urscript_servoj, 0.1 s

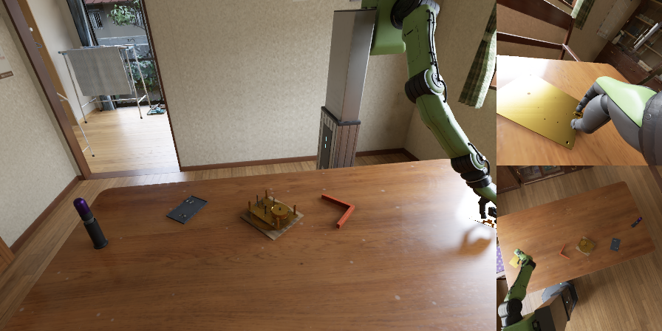R joints -29 48 51 -4 86, 186 -647 785, 9 -1 -100, 58 -81 6, 9, tips 15 30 125, 15 63 125, 7 44 74, -10 40 66. Torso joints 861. Base. Camera -657 -1259 1440, 4 86 -51, 100 -8 -6
servoj([-0.5087, 0.8311, 0.8957, -0.0683, 1.5029])
rq_move(232)
set_thumb([0.015, 0.030, 0.125])
set_index([0.015, 0.063, 0.125])
set_middle([0.007, 0.044, 0.074])
set_ring([-0.010, 0.040, 0.066])
set_torso([0.861])
set_base([0.000, 0.000, 0.0000])

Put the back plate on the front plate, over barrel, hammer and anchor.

servoj([-0.4949, 0.8243, 0.8758, -0.0578, 1.4914])
set_index([0.015, 0.063, 0.126])
set_middle([0.006, 0.044, 0.073])
set_base([0.000, 0.000, -0.0001])
